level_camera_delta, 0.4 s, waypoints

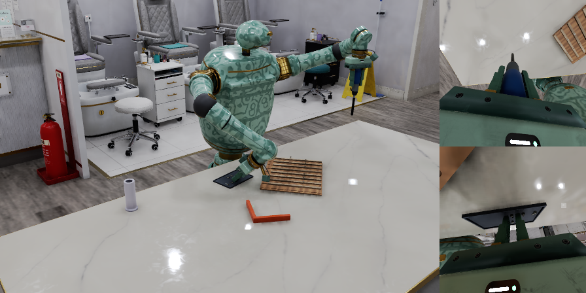R 65 796 1616, -54 75 38, -57 0 -82, 13. L 619 483 1950, 0 100 0, -95 0 -30, 34. Base. Camera 816, 0 38 93, 100 0 0

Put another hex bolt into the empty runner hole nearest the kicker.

R499500500500500500487 L500499500500500500466 B500500500
